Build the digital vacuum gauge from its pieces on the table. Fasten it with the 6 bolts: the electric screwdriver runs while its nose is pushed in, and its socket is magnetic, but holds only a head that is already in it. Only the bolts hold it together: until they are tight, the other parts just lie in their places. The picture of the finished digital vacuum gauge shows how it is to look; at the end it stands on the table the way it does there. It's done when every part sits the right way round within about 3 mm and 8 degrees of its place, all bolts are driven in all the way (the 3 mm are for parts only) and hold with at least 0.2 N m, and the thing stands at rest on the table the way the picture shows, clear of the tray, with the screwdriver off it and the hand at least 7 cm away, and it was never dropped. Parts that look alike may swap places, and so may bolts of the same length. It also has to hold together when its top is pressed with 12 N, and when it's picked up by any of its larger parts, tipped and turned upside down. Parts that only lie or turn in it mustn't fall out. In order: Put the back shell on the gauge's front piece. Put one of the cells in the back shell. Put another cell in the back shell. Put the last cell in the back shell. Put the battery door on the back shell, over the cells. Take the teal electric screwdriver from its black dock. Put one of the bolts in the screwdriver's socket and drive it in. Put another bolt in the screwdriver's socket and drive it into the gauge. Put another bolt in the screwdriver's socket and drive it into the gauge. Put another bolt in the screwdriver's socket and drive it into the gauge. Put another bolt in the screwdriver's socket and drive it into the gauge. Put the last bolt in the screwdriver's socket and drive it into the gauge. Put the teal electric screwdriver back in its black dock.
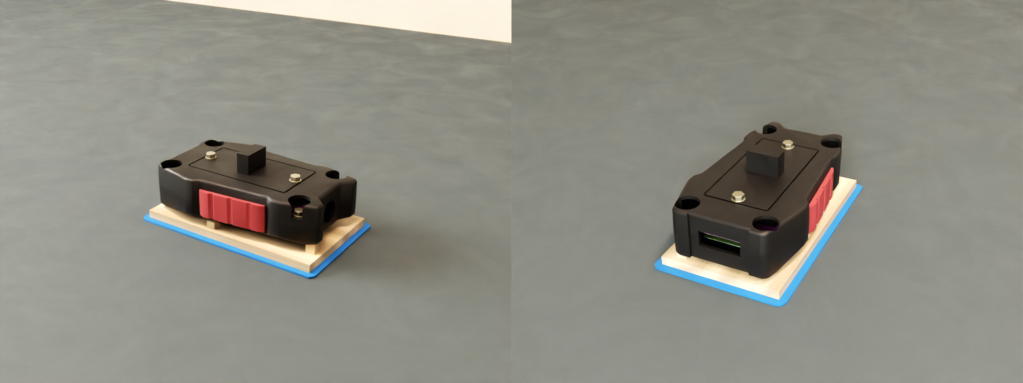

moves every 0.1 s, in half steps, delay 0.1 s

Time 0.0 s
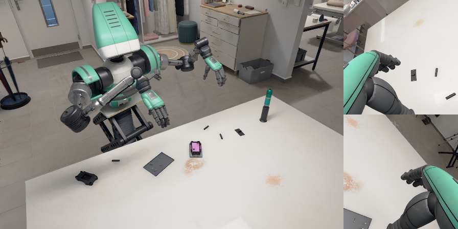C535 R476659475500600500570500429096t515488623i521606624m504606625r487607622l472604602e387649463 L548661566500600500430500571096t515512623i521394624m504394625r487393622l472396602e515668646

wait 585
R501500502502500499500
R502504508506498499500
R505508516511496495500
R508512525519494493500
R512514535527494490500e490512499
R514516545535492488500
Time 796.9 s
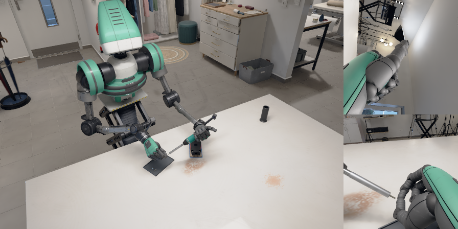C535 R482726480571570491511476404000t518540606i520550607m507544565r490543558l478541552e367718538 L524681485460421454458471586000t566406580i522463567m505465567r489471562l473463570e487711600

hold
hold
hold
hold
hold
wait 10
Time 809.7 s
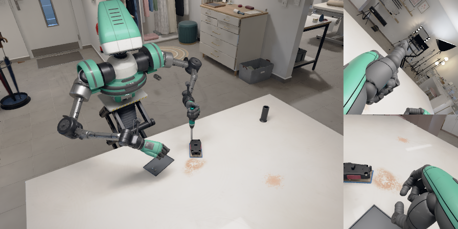C535 R477714476531587539591484463004t518533607i518561608m507544574r490540566l479539560e361685493 L509680508447500415416503553000t566405580i522463566m505465567r489471562l473463570e526672643

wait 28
L500500500
L502498499
hold
L503498501
L501498502
L499498503
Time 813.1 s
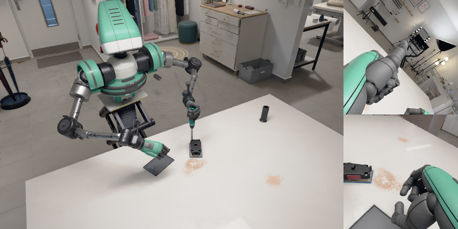C535 R477714476531587539591484463004t518533607i518561608m507544574r490540566l479539560e361685493 L509680507447500415415503553000t566405580i522463566m505465567r489471562l473463570e526672642

L497498502
L497498499
L498498497
L501498497
hold
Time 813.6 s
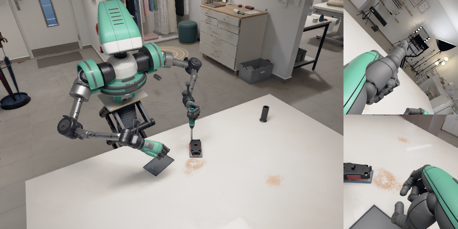C535 R477714476531587539591484463004t518533607i518561608m507544574r490540566l479539560e361685493 L509680507447500415415503553000t566405580i522463566m505465567r489471562l473463570e526672642

L504498502
L502500503
L500500504
L498500504
L497498502
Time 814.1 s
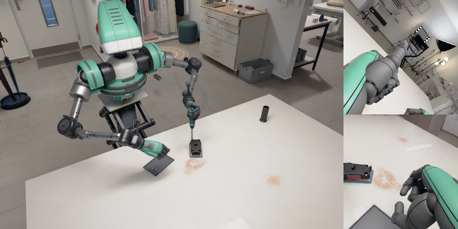C535 R477714476531587539591484463004t518533607i518561608m507544574r490540566l479539560e361685493 L509680507447500415415503553000t566405580i522463566m505465567r489471562l473463570e526672643

L496500500
L496500498
L499498498
L503500501
hold
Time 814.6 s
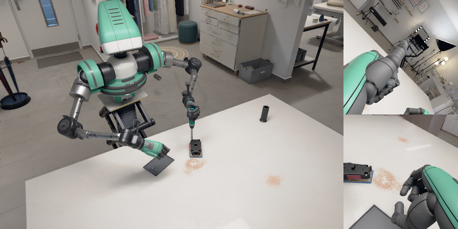C535 R477714476531587539591484463004t518533607i518561608m507544574r490540566l479539560e361685493 L509680507446500416416503554000t566405580i522463566m505465567r489471562l473463570e526672642

hold
R500498500
hold
hold
Le495508503
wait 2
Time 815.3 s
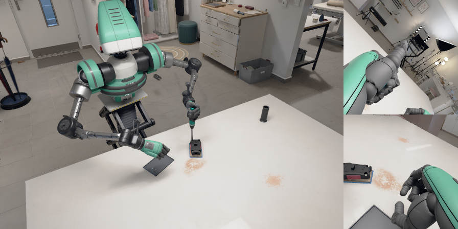C535 R478713476531587539591484463004t518533607i518561608m507544574r490540566l479539560e361685493 L509680507447500415415503553000t566405580i522463566m505465567r489471561l473463570e525674643

hold
hold
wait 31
L501498502
L501500502
hold
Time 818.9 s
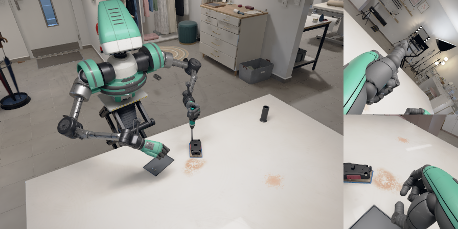C535 R478714476531587539591484463004t518533607i518561608m507544574r490540566l479539560e361685493 L509680507447500416416503553000t566405580i522463566m505465567r489471561l473463570e525674643

L498500501
L497498502
L497498499
hold
L502500499
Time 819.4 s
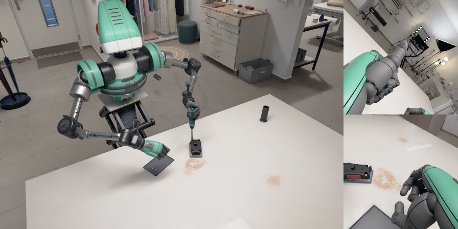C535 R478714476531587539591484463004t518533607i518561608m507544574r490540566l479539560e361685493 L509680507447500415416503553000t566405580i522463566m505465567r489471561l473463570e525674642

hold
hold
L499498503
hold
hold
hold
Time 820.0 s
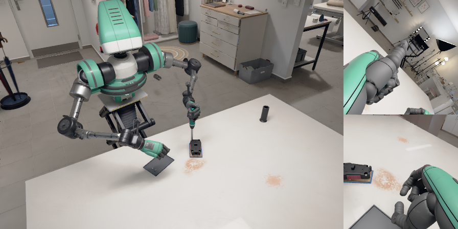C535 R478714476531587539591484463004t518533607i518561608m507544574r490540566l479539560e361685493 L509680507447500415416503553000t566405580i522463566m505465567r489471561l473463570e525674643

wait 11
L498500501
L498504501
L498506501
L501506502
L501506502
L498506501
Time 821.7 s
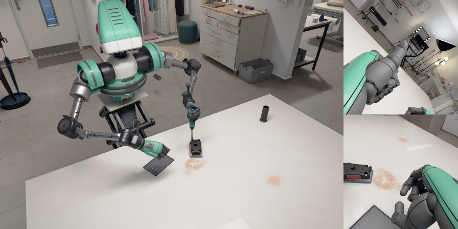C535 R477713476531587539591484463004t518533607i518561608m507544574r490540566l479539560e361685493 L509681507447500415416503553000t566405580i522463566m505465567r489471561l473463570e524675643

L498508501
L500508500
hold
hold
L500506500
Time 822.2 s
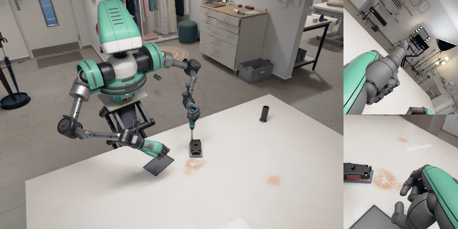C535 R477713476531587539591484463004t518533607i518561608m507544574r490540566l479539560e361685493 L509682507447500415416503553000t566405580i522463566m505465567r489471561l473463570e524675643

L500508500
hold
hold
hold
hold
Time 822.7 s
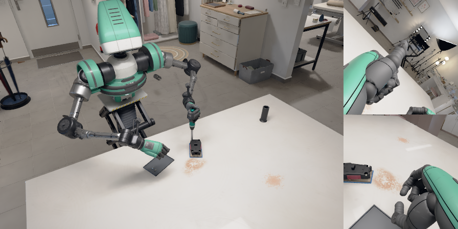C535 R477713476531587539591484463004t518533607i518561608m507544574r490540566l479539560e361685493 L509682507447501415416503553000t566405580i522463566m505465567r489471561l473463570e524675643

hold
hold
L500508500
hold
hold
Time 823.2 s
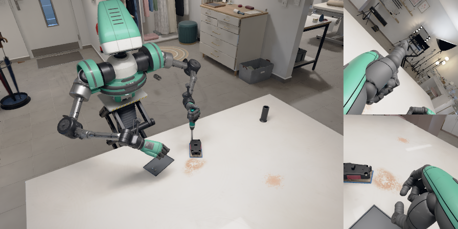C535 R477713476531587539591484463004t518533607i518561608m507544574r490540566l479539560e361685493 L509683507447500415416503553000t566405580i522463566m505465567r489471561l473463570e524675642

hold
hold
hold
hold
L501508502
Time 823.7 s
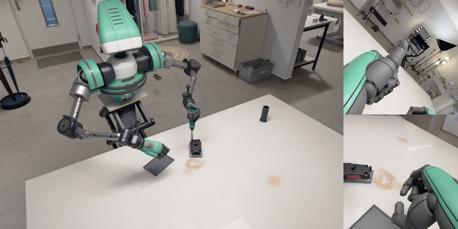C535 R477713476531587539591484463004t518533607i518561608m507544574r490540566l479539560e361685493 L509683507447501415416503553000t566405580i522463566m505465567r489471561l473463570e524675642

hold
hold
L500506500l500500498
hold
hold
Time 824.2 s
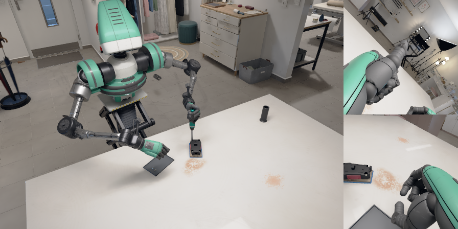C535 R477713476531587539591484463004t518533607i518561608m507544574r490540566l479539560e361685493 L509683507447500415416503553000t566406580i522463566m505465567r489471561l473463570e524675643

hold
L500508500
hold
L500506500
hold
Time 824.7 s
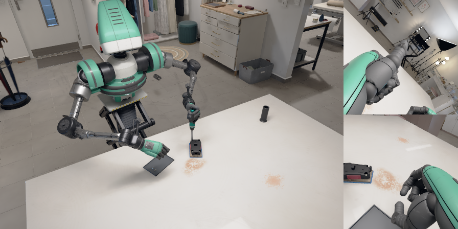C535 R477713476531587539591484463004t518533607i518561608m507544574r490540566l479539560e361685493 L509683507447501415416503553000t566406580i522463566m505465567r489471561l473463570e524676643

L500506500
hold
hold
L501508502
hold
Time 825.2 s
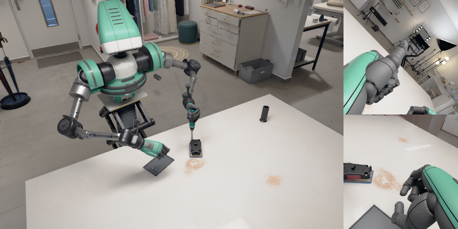C535 R477713476531587539591484463004t518533607i518561608m507544574r490540566l479539560e361685493 L509683507447501415416503553000t566406580i522463566m505465567r489471561l473463570e524676643

L500506500
hold
L500506500
hold
Lr500498495
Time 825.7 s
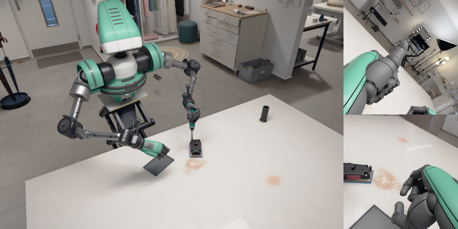C535 R477713476531587539591484463004t518533607i518561608m507544574r490540566l479539560e361685493 L509683507447501415415503553000t566406580i522463567m505465568r489470562l473462570e524676643

L500506500i500499495l500501498
hold
hold
hold
hold
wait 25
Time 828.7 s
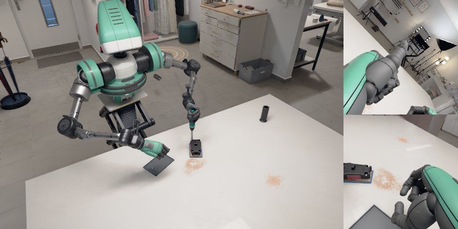C535 R477713476531587539591484463004t518533607i518561608m507544574r490540566l479539560e361685493 L509683507447501416416503553000t566406580i522463566m505465567r489471560l473463570e524676643

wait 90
R500500500498498501500t499501500i500498500
R496506500491492505500t500501499i500498499 L500500500
R494514501484484512500t500507497i501493497m500500498r500501498l500501498 L500494500
R489522502474470516500t501513493i502488493m500500497r500500497l500500497 L500488500
R486526504469458519500t502515492i503486492m500500497r500500497 L500484500r500498496
R484526505471446513500t502510495i502492496m500500497r500500497l501500498 L503474501
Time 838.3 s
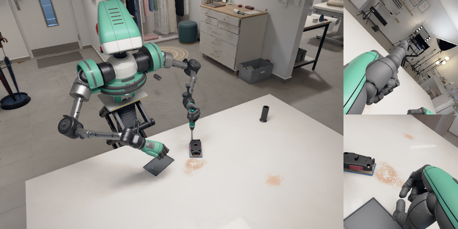C535 R475717476518594531597488479000t518541603i520553604m507544572r490540564l479539557e364683491 L509682507447500415416503553000t566406580i522463566m505465567r489471560l473463570e524675643

R484524505479436508500t500495503i499505504m500500503r500500502l500500502 L508470502
R484522505484432505500r500500502 L517466504r500498495
R486518504485432502500r500500502 L525460506l500500498
R489516505488432500500r500500502l500500501 L525460506
R491512505492430498500l500500501 L519468505
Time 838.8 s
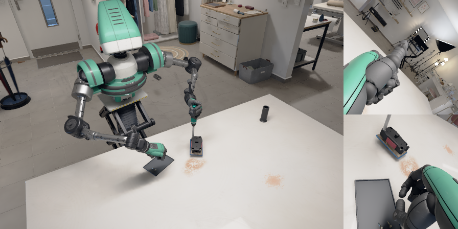C535 R471723476500598519595494531000t518537606i519557608m507544574r490540565l479539559e372682490 L512675507447499415415502553000t566406580i522464566m505465567r489472560l473463569e526670643

R493508504493430497500e561482496 L509482504
R492508502493430497500 L504492502
R491510501493430497500
R489510502493430497500
R491510501493430497500
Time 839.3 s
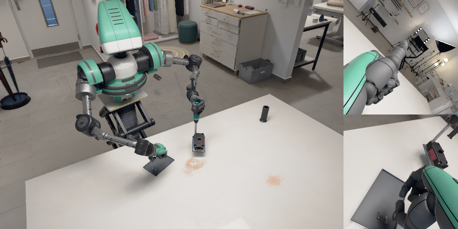C535 R468726477493599510554495584000t518536606i519558608m507544574r490540566l479539560e391677490 L515671508447500415415503553000t566406580i522464566m505465567r489472559l473464569e527667644

R492510502495430496500
R492510502497430495500
R490510504498430497500
R490512504498430497500e554472516
R492512502500430496500
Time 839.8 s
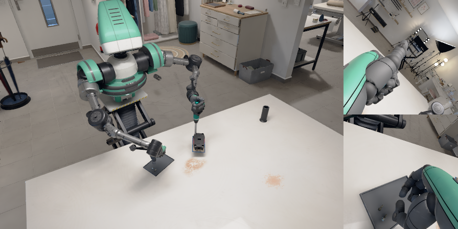C535 R466729477494600503494497600000t518536606i519558608m507544574r490540566l479539560e406671494 L515671508447499415415503553000t566406580i522464566m505465567r489472559l473464569e527667644

R494510501500430496500
R494510501500430496500
R494512501500430496500e522490510
R492512502500430496500e511486503
R492512502500436496500
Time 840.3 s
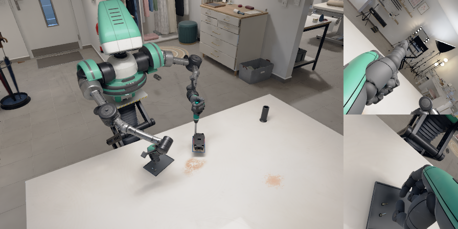C535 R464732477497600500437498577000t518536606i519558608m507544574r490540566l479539560e414668497 L515671508447499415415503553000t566406580i522464566m505465567r489472559l473464569e527668644

R494510501500446496500e501490497
R495518503499466498500
R498522501500486500500
R498522501e507502503
hold
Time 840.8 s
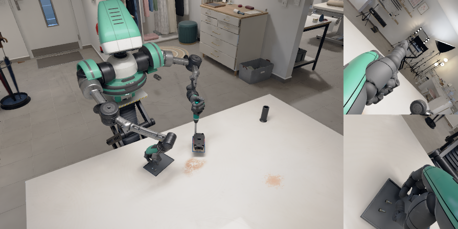C535 R463737477499600500415499553000t518536606i519558608m507544574r490540566l479539560e415667498 L515671508447499415415503553000t566406580i522464566m505465567r489472559l473464569e527667644

hold
hold
hold
hold
hold
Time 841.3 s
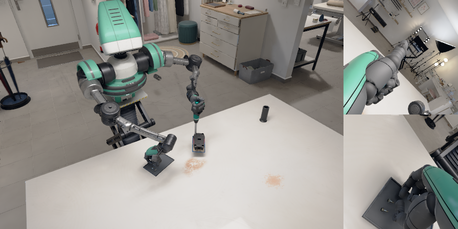C535 R463737477499600500415499553000t518536606i519558608m507544574r490540566l479539560e414667497 L515671508447499415415503553000t566406580i522464566m505465567r489472559l473464569e527667644

hold
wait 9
R497506499
R494516494
R493522493500498500500
R496520493
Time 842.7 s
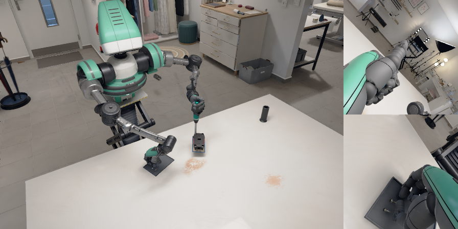C535 R463740476499600500415499552000t518536606i519558608m507544574r490540566l479539560e415668498 L515671508447499415415503553000t566406580i522464566m505465567r489472559l473464569e527668644

R499516498
R501512502
R501508502
hold
hold
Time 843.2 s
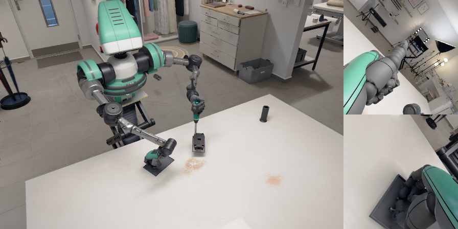C535 R463743476499600500415499552000t518536606i519558608m507544574r490540566l479539560e417669500 L515671508447499415415503553000t566406580i522464566m505465567r489472559l473464569e527667644

R498500501
hold
hold
hold
hold
R498502501
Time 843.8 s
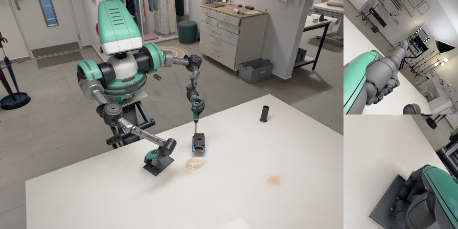C535 R463743476499600500415499552000t518536606i519557607m507544574r490540566l479539560e417669500 L515671508447499415415503553000t566406580i522464566m505465567r489472559l473464569e527668644

R497502499i499501501
hold
hold
hold
Ri499502502
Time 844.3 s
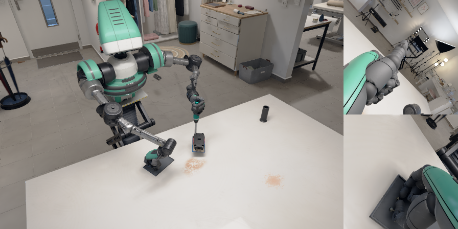C535 R463743476499600500415499552000t518536606i519557607m507544574r490540566l479539560e416669500 L515671508447499415415503553000t566406580i522464566m505465567r489472559l473464569e527668644

hold
Rt500504500i500497501
Ri501496501
Rt500504500i501495500
Rt500503501i501496500
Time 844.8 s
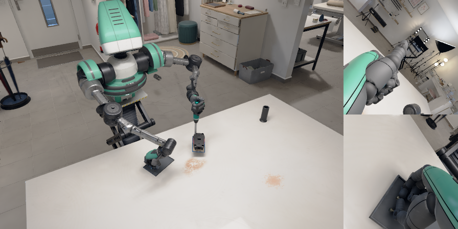C535 R462743476499600500415499552000t518540606i519554608m507544574r490540566l479539560e416669499 L515671508447499415415503553000t566406580i522464566m505465567r489472559l473464569e527668644

Rt500499500i500499500
Rt500502498i500498498m500500499r500500499l500500499
R500504500t500504497i500495497m500500497r500500497l501500497
Rt501506496i501495497
Ri501495498m500500497r500500497l501501497
